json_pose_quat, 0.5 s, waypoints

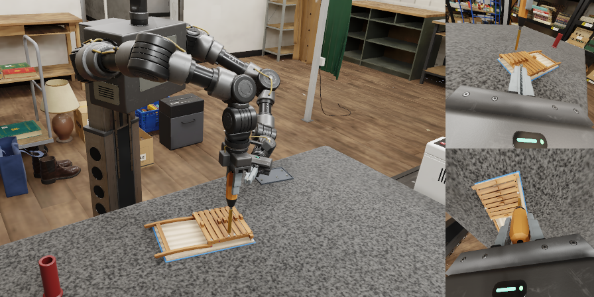R 595 -254 209, -2 -3 -100, 78 -62 0, 32. L 539 -27 102, 17 -97 -16, -98 -17 -1, 2. Base. Camera 1051 -1158 829, -43 79 -44, 86 50 5
{"right": {"position": [0.595, -0.254, 0.209], "rotation": [0.008, 0.901, 0.434, -0.014], "gripper": 0.032}, "left": {"position": [0.539, -0.027, 0.102], "rotation": [0.415, 0.583, -0.492, 0.497], "gripper": 0.002}, "base": [0.000, 0.000, 0.000]}

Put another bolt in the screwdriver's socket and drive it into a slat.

{"right": {"position": [0.592, -0.249, 0.223], "gripper": 0.000}, "left": {"rotation": [0.415, 0.583, -0.491, 0.497], "gripper": 0.004}}
